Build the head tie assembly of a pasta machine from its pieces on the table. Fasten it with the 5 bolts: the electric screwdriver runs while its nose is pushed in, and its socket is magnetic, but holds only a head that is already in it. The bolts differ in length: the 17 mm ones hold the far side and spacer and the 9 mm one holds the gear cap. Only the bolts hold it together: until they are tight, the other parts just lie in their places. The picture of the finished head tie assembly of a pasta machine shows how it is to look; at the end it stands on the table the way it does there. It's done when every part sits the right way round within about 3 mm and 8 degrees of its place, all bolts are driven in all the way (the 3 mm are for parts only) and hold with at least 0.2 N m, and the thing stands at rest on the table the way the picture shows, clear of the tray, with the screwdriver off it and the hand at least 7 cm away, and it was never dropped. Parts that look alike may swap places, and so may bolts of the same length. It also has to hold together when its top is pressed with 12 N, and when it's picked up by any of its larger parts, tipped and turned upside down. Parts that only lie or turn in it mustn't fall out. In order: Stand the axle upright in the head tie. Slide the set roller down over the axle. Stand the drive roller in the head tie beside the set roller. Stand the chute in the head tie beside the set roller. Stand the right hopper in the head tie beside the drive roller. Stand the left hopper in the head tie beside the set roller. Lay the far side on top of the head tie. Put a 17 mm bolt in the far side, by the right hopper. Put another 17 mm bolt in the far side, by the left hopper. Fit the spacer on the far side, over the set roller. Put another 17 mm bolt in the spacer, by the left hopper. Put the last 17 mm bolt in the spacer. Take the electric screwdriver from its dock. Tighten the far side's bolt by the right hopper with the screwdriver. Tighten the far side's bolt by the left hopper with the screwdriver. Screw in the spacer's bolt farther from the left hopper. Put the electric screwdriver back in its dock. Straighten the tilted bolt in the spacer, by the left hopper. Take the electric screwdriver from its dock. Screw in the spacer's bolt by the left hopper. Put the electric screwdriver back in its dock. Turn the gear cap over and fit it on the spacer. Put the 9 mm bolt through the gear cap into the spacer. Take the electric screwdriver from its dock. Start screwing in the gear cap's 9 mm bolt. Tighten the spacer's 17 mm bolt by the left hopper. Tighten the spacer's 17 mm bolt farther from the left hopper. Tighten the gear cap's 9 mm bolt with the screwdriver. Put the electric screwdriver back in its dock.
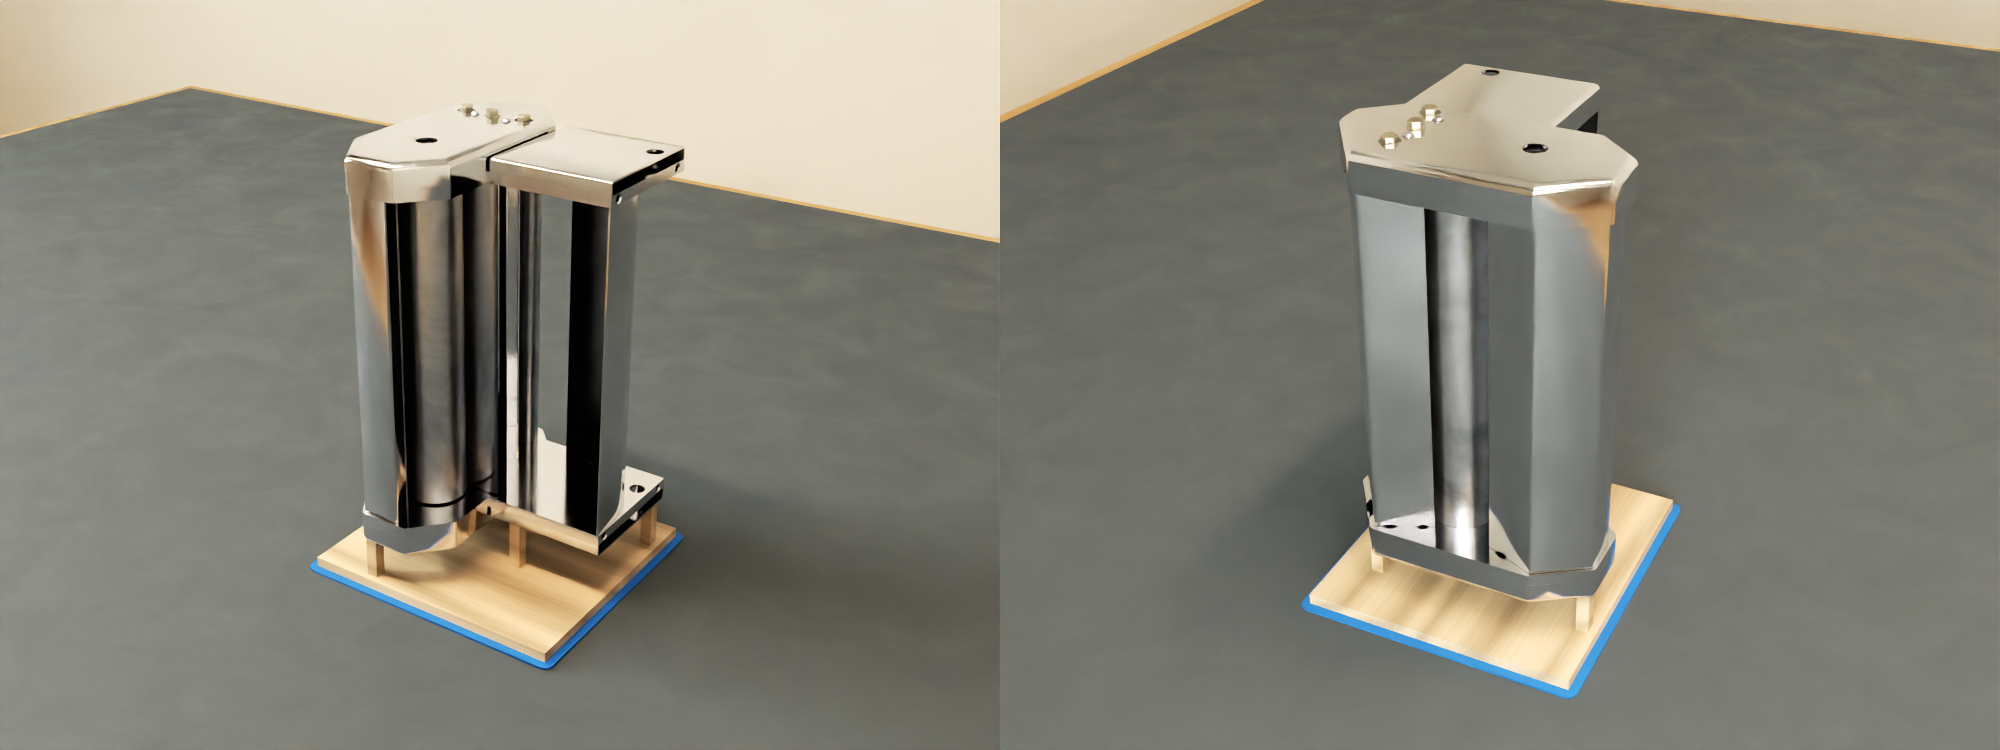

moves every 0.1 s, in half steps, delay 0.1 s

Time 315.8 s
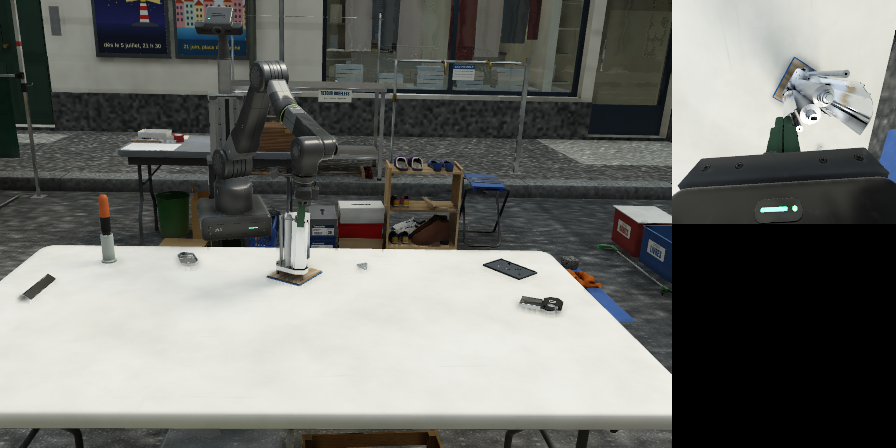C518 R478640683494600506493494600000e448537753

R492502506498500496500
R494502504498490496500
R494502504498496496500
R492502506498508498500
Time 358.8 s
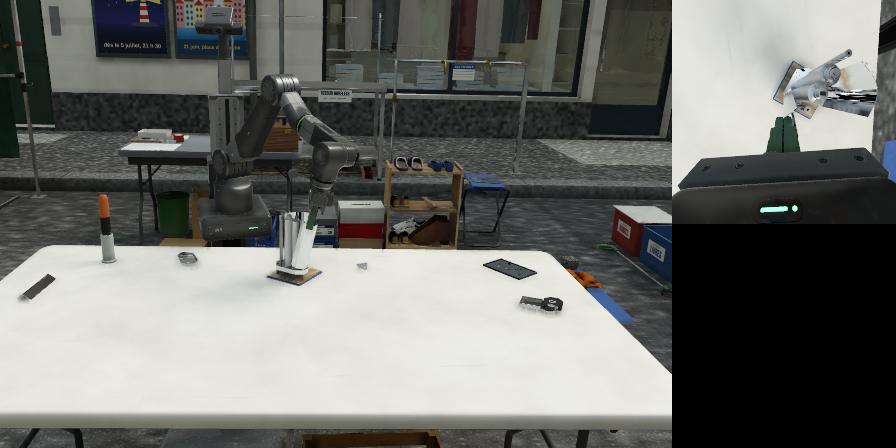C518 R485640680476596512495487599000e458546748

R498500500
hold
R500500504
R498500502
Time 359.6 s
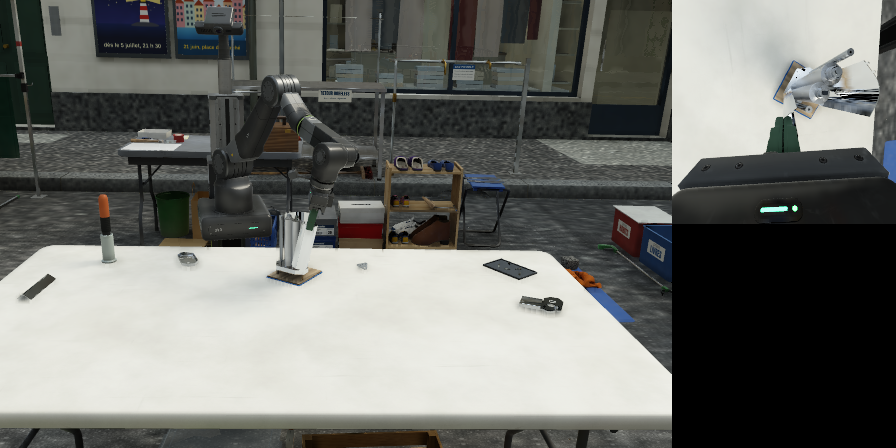C518 R485641680476596512495487599000e458547747

R498500500
R498500500
hold
hold
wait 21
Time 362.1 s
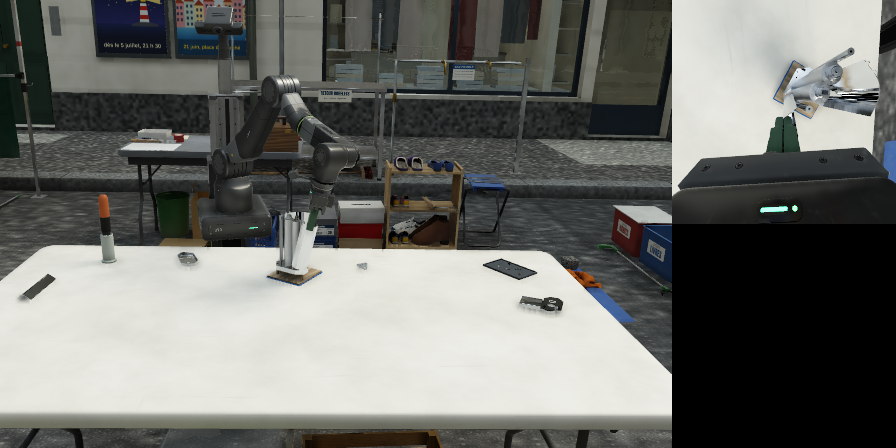C518 R485641680476596512495487599000e458547747

hold
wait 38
R496500504498500496500
R490498507496500492500
R484498509495500488500
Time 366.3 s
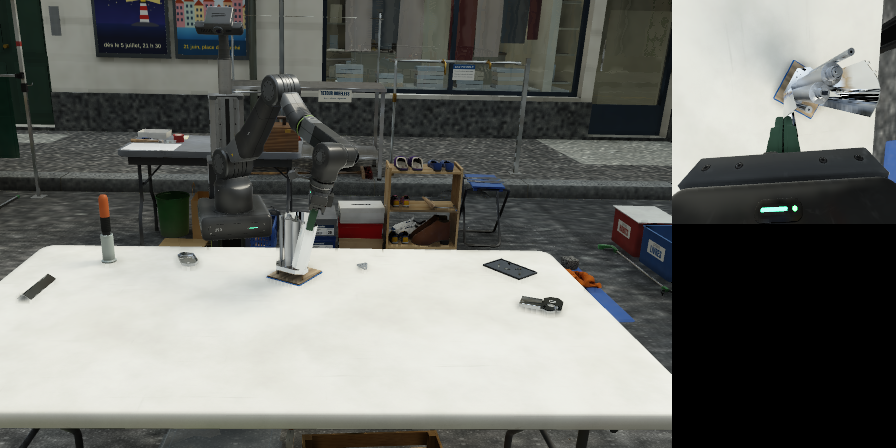C518 R485641680477597511495488599000e458546747

R484498509493500488500
R486500509493502490500
R488500509496500492500
R490502507498498494500
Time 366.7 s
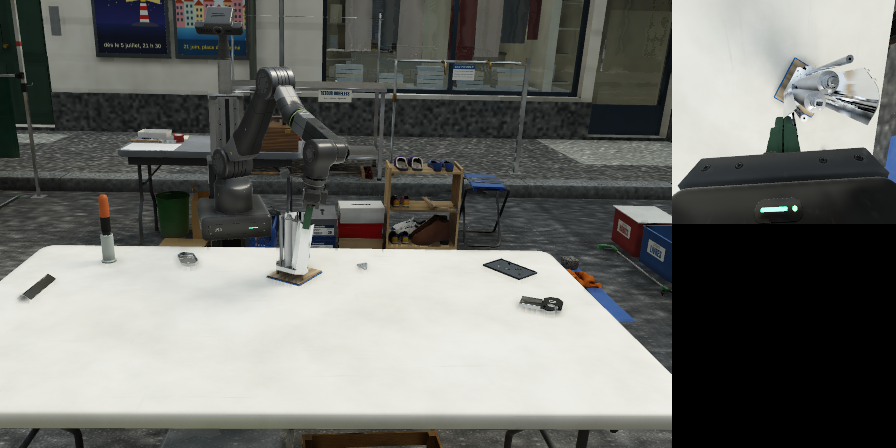C518 R482641682485599507495492600000e453541751

R492500504498494494500
R492500506498498496500
R490500507496508496500
R490500507496508496500
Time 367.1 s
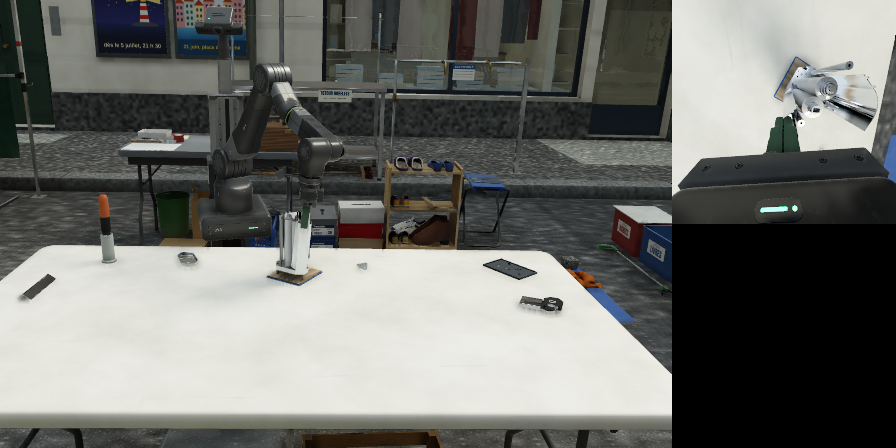C518 R480640682489599505493495600000e451538752

R492500504498496496500
R494500504498494496500
R492500504498504496500
R490500505498506496500
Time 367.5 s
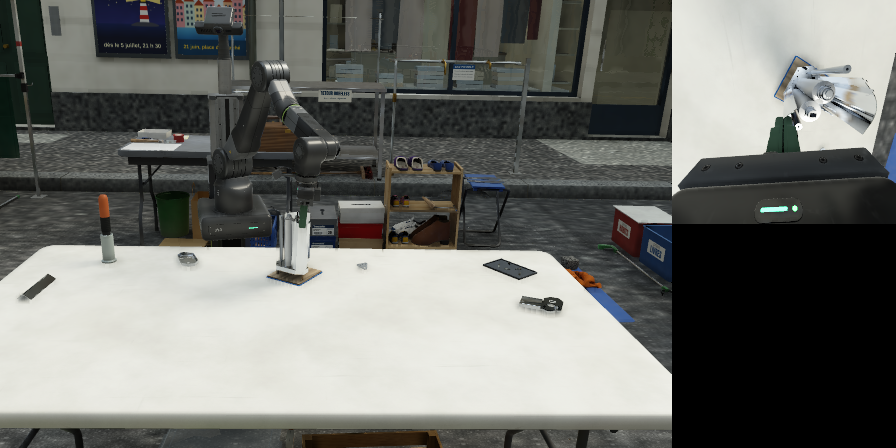C518 R479640683493600502495497600000e448536754

R492500504498496494500
R494500504498494496500
R494500504498500496500
R494500504498504498500
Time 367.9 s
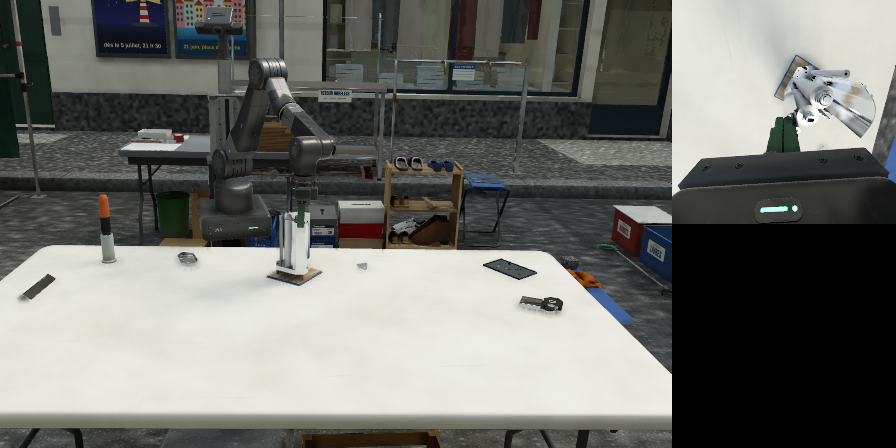C518 R478641684496600501494499600000e447535755

R494498502498500498500
R496500502
hold
hold
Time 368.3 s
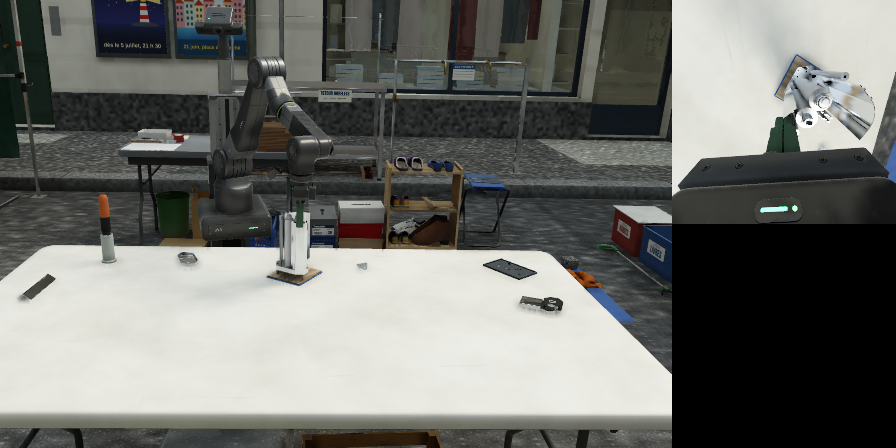C518 R477641684497600500494500600000e446534756

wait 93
R498500502500500500514
R498500502500500500508
hold
hold
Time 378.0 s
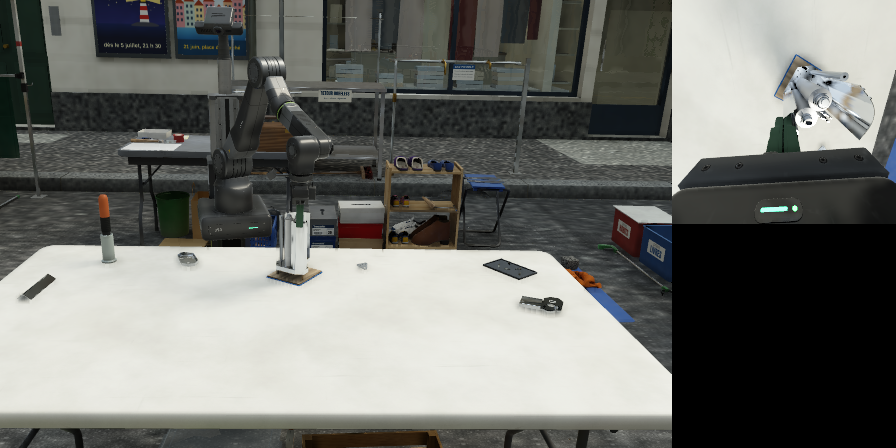C518 R477641684498600500494500600000e446534756

R498500504500500500500
hold
R498494504
R498478504
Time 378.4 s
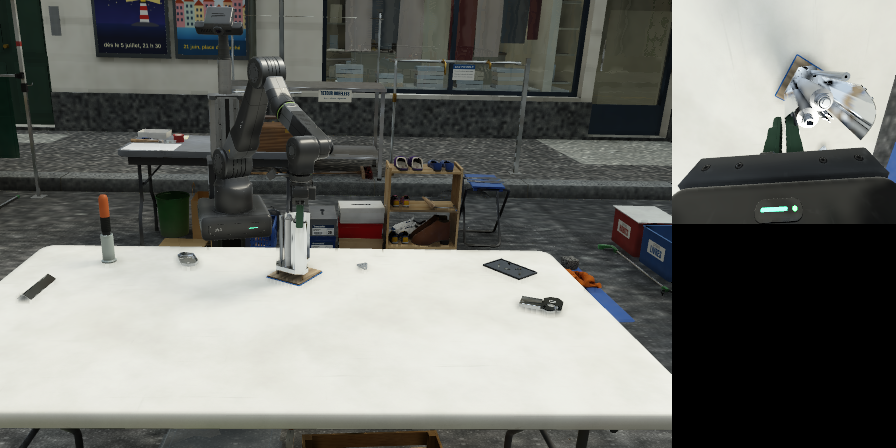C518 R477641684498600500494500600005e446534756

R494460504502498500500
R480452501504490504500
R460462494506482508500
R431478486511478509500
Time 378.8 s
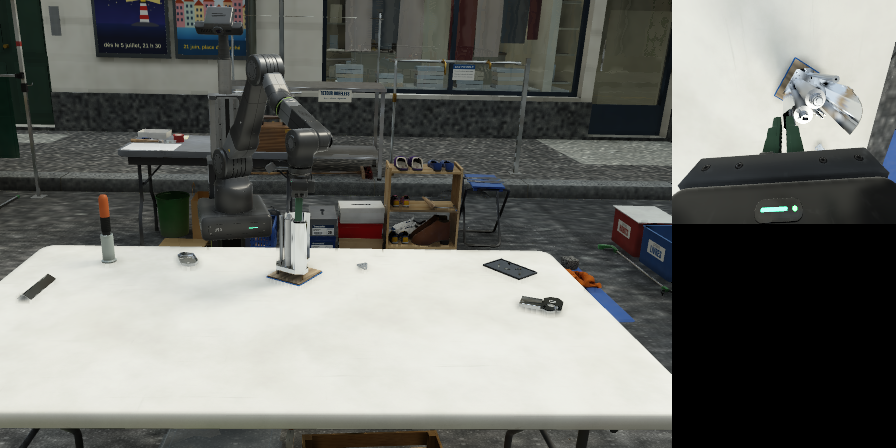C518 R475634684496600501491499600006e444532758

R409486479511476511500
R396494476511476511500
R394498476511476509500
R394504476509478510500
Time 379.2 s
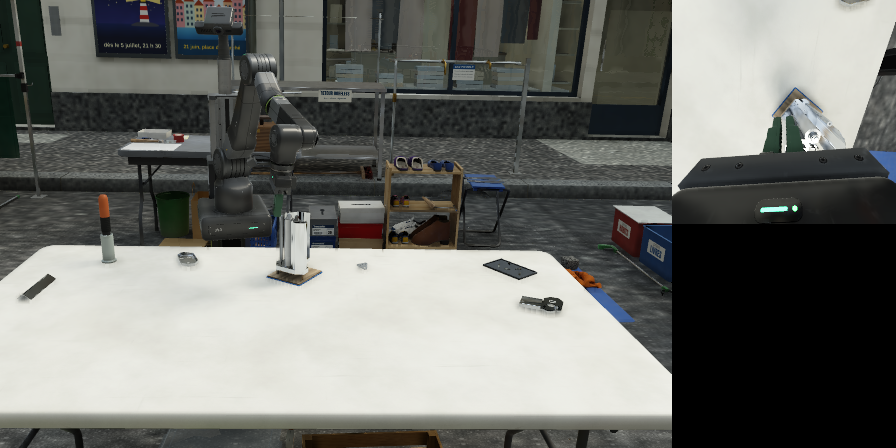C518 R455631679487599508472489595006e437532753

R397508478509480510500
R397510478509480510500
R396510476509480510500
R397510478507480510500
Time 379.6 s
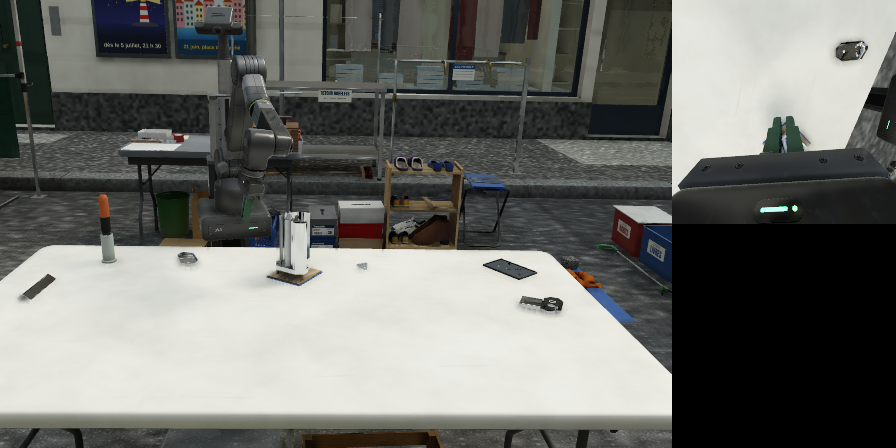C518 R432633674479597512458480589006e430534747

R399512478507482510500
R398514476507482510500
R398514476509482510500
R398514476509482510500
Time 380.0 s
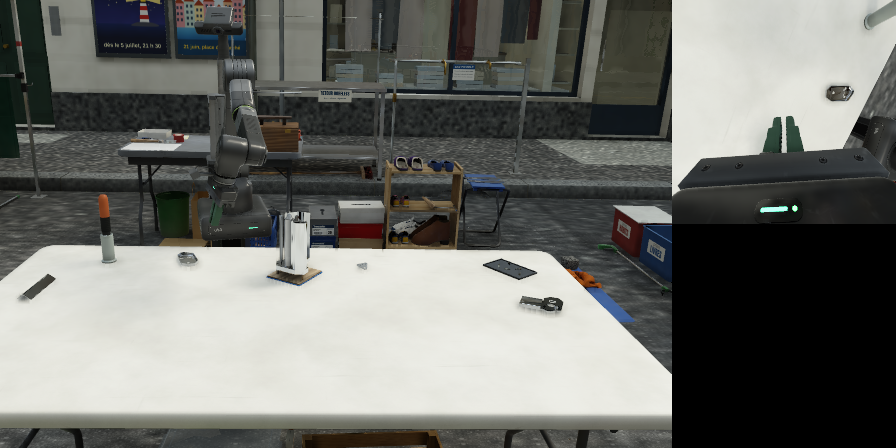C518 R413635669473595514449474582006e424536742

R398514476507482510500
R398516476506482508500
R399516478506482508500
R399518478507482510500
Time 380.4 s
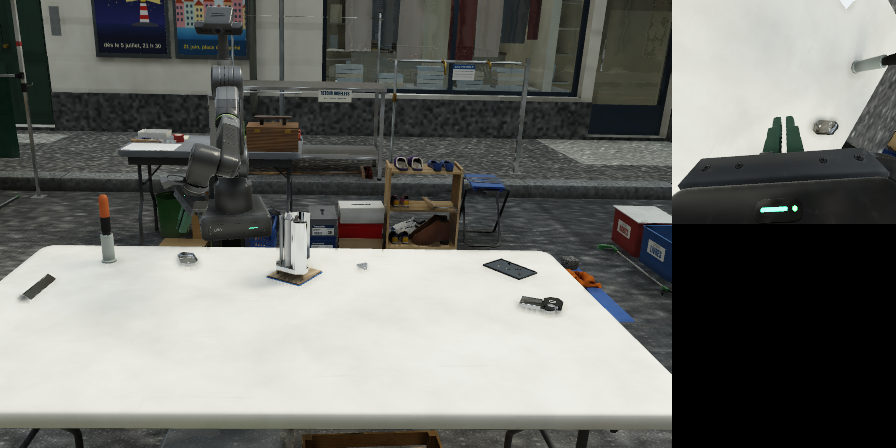C518 R391639663465592515440465572006e416541735

R401518478507482510500
R403518478507482510500
R402518476506482508500
R401518478506482508500
